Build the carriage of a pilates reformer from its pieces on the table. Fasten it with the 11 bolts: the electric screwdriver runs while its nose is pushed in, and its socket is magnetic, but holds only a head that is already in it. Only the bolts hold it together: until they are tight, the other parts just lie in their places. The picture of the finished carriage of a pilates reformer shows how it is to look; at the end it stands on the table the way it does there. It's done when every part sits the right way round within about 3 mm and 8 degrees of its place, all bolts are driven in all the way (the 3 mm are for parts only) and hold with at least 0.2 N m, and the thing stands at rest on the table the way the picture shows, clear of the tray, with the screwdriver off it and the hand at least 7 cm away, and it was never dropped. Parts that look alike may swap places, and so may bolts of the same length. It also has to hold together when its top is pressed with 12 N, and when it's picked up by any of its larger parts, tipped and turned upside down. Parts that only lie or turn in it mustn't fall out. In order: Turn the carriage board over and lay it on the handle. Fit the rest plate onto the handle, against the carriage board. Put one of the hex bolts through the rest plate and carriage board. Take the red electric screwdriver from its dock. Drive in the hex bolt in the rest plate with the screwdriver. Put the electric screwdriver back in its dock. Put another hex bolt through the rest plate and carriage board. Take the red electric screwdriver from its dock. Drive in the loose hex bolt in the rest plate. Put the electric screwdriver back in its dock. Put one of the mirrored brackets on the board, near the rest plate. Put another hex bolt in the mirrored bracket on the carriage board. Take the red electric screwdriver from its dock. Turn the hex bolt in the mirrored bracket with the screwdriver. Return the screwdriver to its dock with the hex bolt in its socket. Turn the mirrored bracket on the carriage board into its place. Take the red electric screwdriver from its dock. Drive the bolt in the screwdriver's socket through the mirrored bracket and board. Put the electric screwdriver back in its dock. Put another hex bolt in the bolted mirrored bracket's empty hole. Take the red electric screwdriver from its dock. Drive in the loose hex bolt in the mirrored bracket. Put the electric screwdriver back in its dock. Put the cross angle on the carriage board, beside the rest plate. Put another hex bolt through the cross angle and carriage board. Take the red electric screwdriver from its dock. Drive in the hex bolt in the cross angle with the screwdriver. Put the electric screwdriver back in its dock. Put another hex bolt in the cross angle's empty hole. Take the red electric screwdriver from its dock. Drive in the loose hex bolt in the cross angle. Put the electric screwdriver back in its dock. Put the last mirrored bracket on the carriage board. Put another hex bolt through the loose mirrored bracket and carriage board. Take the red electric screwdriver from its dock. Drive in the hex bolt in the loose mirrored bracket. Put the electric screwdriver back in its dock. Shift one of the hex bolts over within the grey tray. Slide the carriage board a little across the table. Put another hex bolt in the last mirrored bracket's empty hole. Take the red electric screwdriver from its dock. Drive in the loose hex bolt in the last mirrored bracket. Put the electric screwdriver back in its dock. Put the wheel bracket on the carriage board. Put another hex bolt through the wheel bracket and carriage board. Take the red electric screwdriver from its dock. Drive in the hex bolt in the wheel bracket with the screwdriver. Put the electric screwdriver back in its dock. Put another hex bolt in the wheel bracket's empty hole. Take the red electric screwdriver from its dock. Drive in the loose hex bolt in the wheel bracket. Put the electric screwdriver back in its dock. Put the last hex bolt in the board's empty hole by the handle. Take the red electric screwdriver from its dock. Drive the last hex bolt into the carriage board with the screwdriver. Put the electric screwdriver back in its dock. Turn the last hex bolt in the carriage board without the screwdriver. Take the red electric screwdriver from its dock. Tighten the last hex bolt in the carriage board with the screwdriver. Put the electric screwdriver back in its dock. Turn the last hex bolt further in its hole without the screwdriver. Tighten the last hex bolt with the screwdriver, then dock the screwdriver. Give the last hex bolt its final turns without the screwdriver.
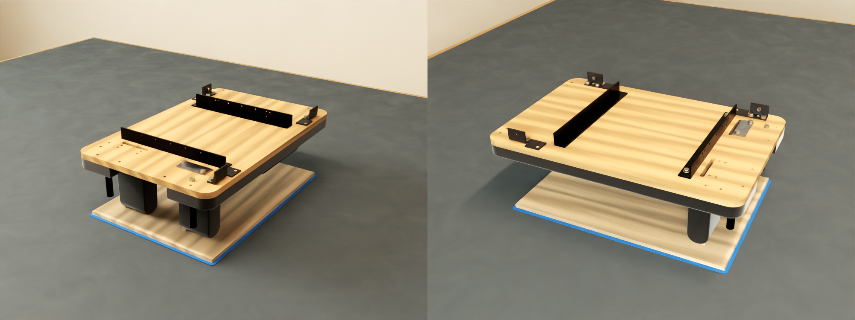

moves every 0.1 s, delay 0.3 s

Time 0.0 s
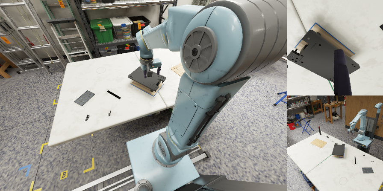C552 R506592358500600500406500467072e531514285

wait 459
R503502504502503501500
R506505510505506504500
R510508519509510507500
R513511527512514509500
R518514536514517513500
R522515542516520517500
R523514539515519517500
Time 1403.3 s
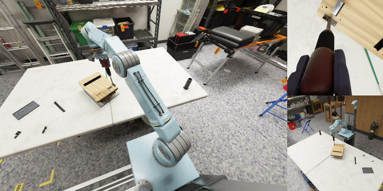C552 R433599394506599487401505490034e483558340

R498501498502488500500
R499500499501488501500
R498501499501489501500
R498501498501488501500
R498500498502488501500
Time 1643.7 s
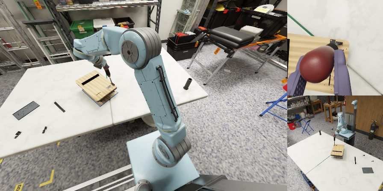C552 R442595388517583553593505462034e500532319

hold
hold
hold
hold
hold
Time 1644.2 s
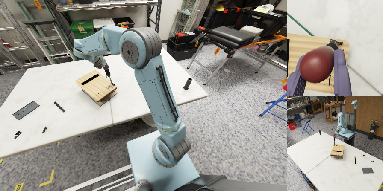C552 R442595388517583553593505462034e500532319

hold
hold
hold
hold
hold
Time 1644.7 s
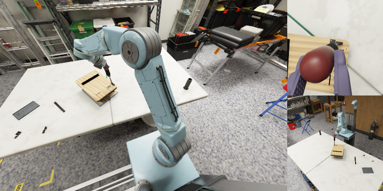C552 R442595388517583553593506462034e500532319

hold
hold
hold
hold
hold
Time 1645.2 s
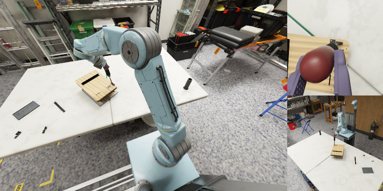C552 R442595388517583553592506462034e500532319

hold
hold
hold
hold
hold
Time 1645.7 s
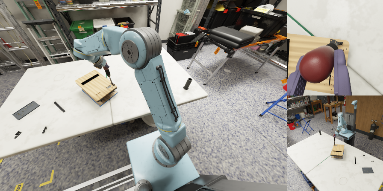C552 R442595388517583553592506462034e500532319

hold
hold
hold
hold
hold
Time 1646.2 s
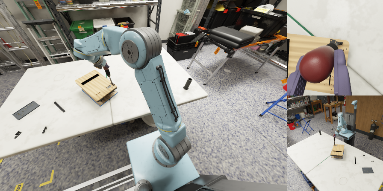C552 R442595389516583554592506462034e500531319

hold
hold
hold
hold
hold
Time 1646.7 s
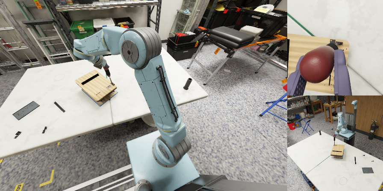C552 R442595389516583554592506462034e500531319

hold
hold
hold
hold
hold
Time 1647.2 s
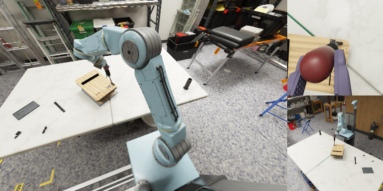C552 R442595389516583554592506462034e500531319

hold
hold
hold
hold
hold
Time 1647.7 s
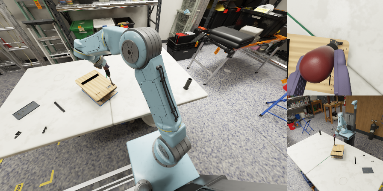C552 R442595389516583554593506463034e500531319

hold
hold
hold
hold
hold
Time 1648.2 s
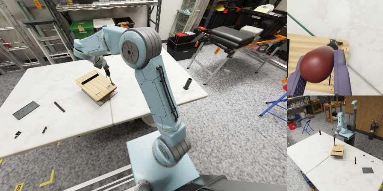C552 R442595389516583554592506462034e500531319

hold
hold
hold
R497501500
R497501500499499501500
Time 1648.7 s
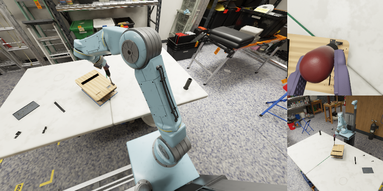C552 R442595389516583554593506463034e500531319

R497501500
R497501499
R497501499499500501500
hold
hold
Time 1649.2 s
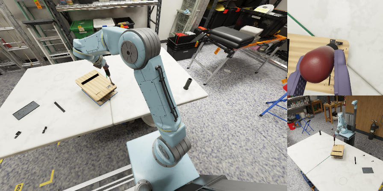C552 R441595389517583554593505463034e499532320

R499501498499499501500
R498501498
R497502498499500500500
R497502499
hold
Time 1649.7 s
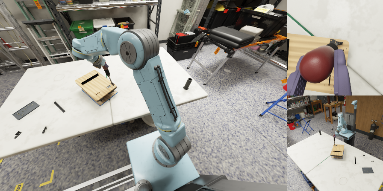C552 R441595389518583553593504463034e498533320

R498501499
R497501499499500500500
hold
R498502498498499500500
hold
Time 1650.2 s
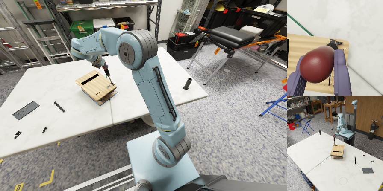C552 R440595390519583553593503462034e497533320

R498502498
R498502499498500500500
R499502499498500500500
R499501498
hold
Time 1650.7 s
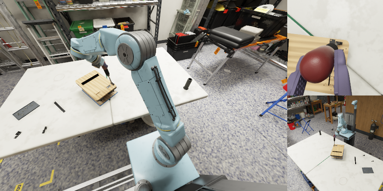C552 R439595390520583552593501463034e496534321

hold
hold
hold
hold
hold
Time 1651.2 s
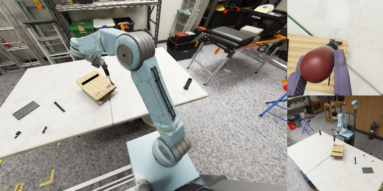C552 R439595390520583552593501462034e495535321

hold
hold
hold
hold
hold
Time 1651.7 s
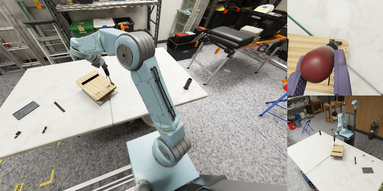C552 R439595390521583552593501462034e495535321

hold
hold
hold
hold
hold
hold
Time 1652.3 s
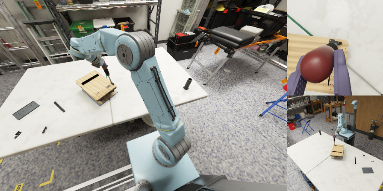C552 R439595390521583552593501462034e495535321

hold
hold
hold
hold
hold
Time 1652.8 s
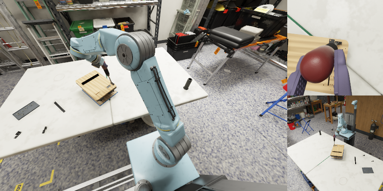C552 R439595390521583552593500462034e495535321

hold
hold
hold
hold
hold
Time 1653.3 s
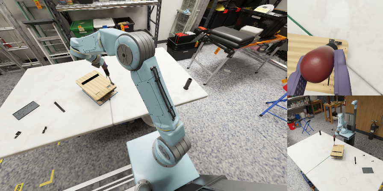C552 R439595390521583552593500462034e495535321

hold
hold
hold
hold
hold
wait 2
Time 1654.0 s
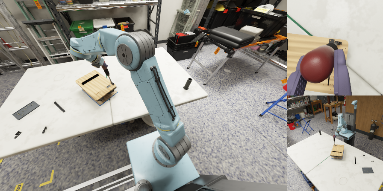C552 R439595390521583552593500462034e495535321

hold
hold
hold
hold
hold
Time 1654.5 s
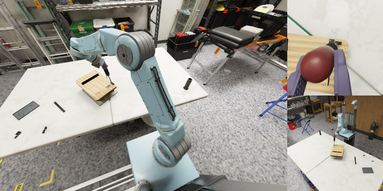C552 R439595390521583552593500462034e495535321

hold
hold
hold
hold
hold
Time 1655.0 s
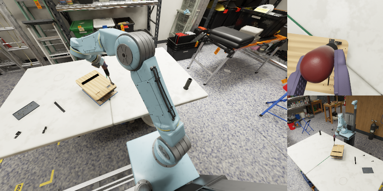C552 R439595390521583552593501462034e495535321

hold
hold
hold
hold
hold
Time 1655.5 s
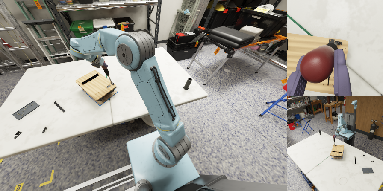C552 R439595390521583552593501462034e495535321

hold
hold
hold
hold
hold
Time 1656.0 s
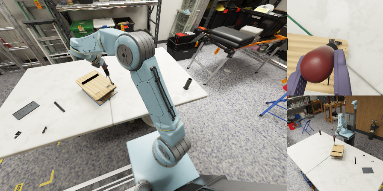C552 R439595390521583552593501462034e495535321

hold
hold
hold
hold
hold
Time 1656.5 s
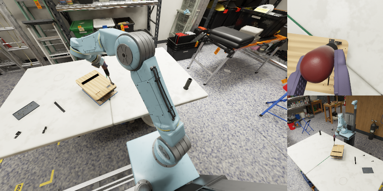C552 R439595390521583552593501462034e495535321

hold
hold
hold
hold
hold
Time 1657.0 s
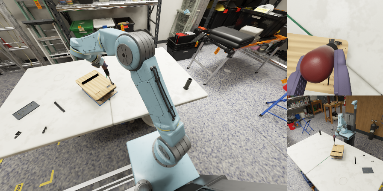C552 R439595390521583552593501462034e495535321

hold
hold
hold
hold
hold
